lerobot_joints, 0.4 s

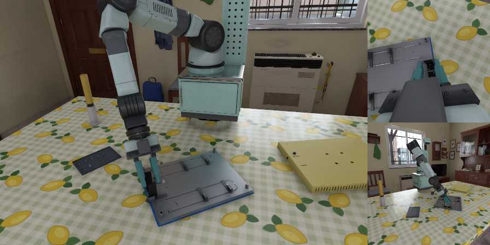R joints 46 64 34 109 -64 -4 -5, 521 -91 823, 46 37 -81, 61 -80 -2, 30. Camera 1001 154 1282, -85 -25 -46, -26 96 -4
{"j1.pos": 45.5, "j2.pos": 64.2, "j3.pos": 33.9, "j4.pos": 109.1, "j5.pos": -64.1, "j6.pos": -4.1, "j7.pos": -5.3, "grip.pos": 32}

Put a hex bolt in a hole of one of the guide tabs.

{"j1.pos": 47.5, "j2.pos": 59.5, "j3.pos": 35.9, "j4.pos": 111.8, "j5.pos": -63.8, "j6.pos": -3.2, "j7.pos": -5.0, "grip.pos": 32}
